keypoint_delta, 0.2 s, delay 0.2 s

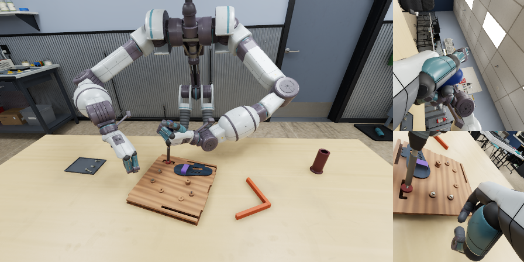R -283 498 532, 0 100 0, 65 0 -76, 2, tips 24 42 134, 27 75 135, 9 55 92. L -173 319 612, -80 -53 28, 33 0 94, 0, tips 86 -117 98, 31 -42 88, 7 -41 73. Base. Camera 550, -2 52 85, 100 3 0

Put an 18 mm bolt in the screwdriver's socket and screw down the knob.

R500500500497500504503500497t500500499i500500500m500500500 L500502500500502500500502500t498499500i500499494m500496497 B500500500
